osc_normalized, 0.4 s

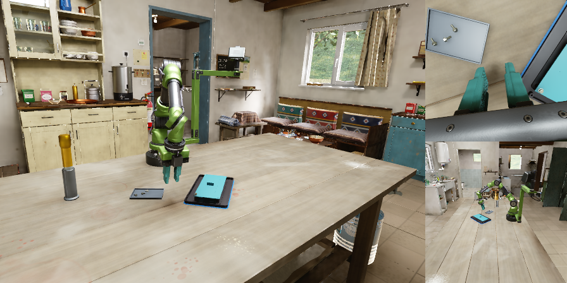R 382 -163 81, -25 4 -97, 17 99 0, 27. Camera 1120 -569 438, -76 60 -25, 61 79 3

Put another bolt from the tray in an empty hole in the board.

[-0.145, -0.140, 0.007, 0.130, 0.321, -0.557, 0.42]
